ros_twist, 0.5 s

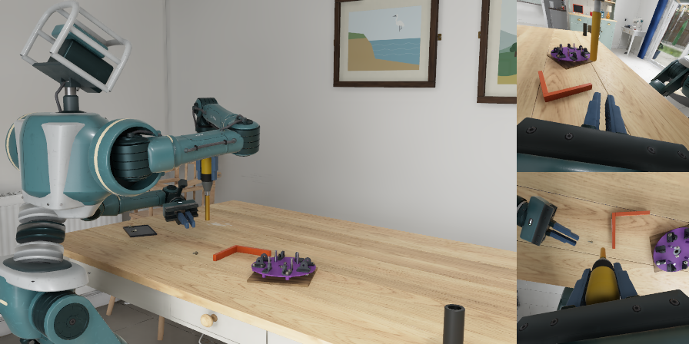R 471 -17 258, 1 1 -100, 41 -91 0, 36. L 478 77 91, -36 -89 -28, -92 39 -7, 10. Base. Camera -783 -1405 543, 72 68 -14, 68 -73 0

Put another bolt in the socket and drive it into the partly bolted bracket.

right_twist: {linear: {x: 0.045, y: -0.213, z: -0.021}, angular: {x: 0.00, y: 0.00, z: 0.00}}
right_gripper: {position: 0.000}
left_twist: {linear: {x: 0.027, y: 0.215, z: -0.031}, angular: {x: 0.38, y: -0.91, z: -0.39}}
left_gripper: {position: 0.010}
cmd_vel: {linear: {x: 0.000, y: 0.000}, angular: {z: 0.000}}
